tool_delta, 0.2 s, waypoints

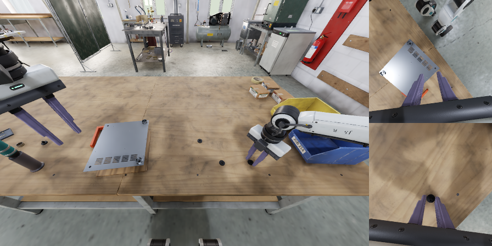R 306 513 273, 0 100 0, 50 0 -87, 26. L -330 265 220, 0 100 0, -50 0 -87, 38. Base. Head 0 45. Camera 534, 0 71 71, 100 0 0

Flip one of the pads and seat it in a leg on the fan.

R500500500500500500474
